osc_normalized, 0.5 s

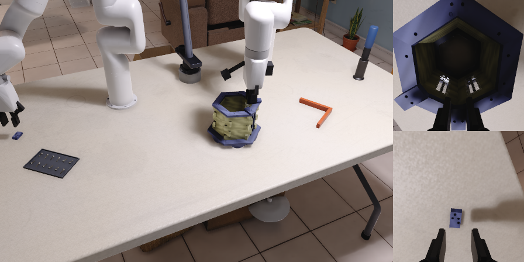R 123 -735 838, 0 0 -100, -50 -87 0, 33. L 448 30 921, -1 -1 -100, -94 34 1, 19. Camera 1307 -566 1572, -72 33 -62, 42 91 0

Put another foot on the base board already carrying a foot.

[0.000, 0.000, 0.000, 0.000, 0.000, 0.000, 0.25, 0.000, 0.000, 0.000, 0.004, -0.001, 0.001, 0.23]
